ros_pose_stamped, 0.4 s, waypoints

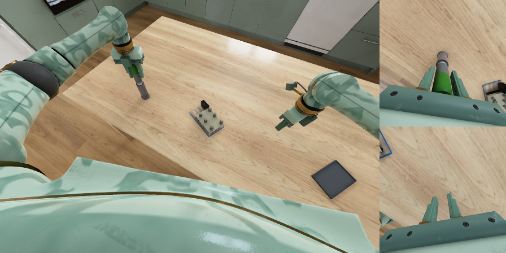R 441 -300 122, 0 0 -100, 66 -75 0, 23. L 569 348 152, -1 0 -100, 18 -98 0, 39. Base. Camera 126 12 601, 45 9 -89, 19 -98 0
right_pose: {position: {x: 0.4408, y: -0.2996, z: 0.1223}, orientation: {x: -0.937, y: -0.350, z: 0.002, w: 0.001}}
right_gripper: {position: 0.0234}
left_pose: {position: {x: 0.5690, y: 0.3475, z: 0.1518}, orientation: {x: 0.996, y: 0.092, z: -0.004, w: 0.002}}
left_gripper: {position: 0.0394}
base: {forward: 0.0000, left: 0.0000, turn_left: 0.000}

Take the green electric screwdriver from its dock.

right_pose: {position: {x: 0.4407, y: -0.2996, z: 0.1223}, orientation: {x: -0.937, y: -0.350, z: 0.002, w: 0.001}}
left_pose: {position: {x: 0.5692, y: 0.3474, z: 0.1517}, orientation: {x: 0.995, y: 0.096, z: 0.002, w: 0.000}}
left_gripper: {position: 0.0003}
base: {forward: 0.0000, left: 0.0001, turn_left: 0.000}
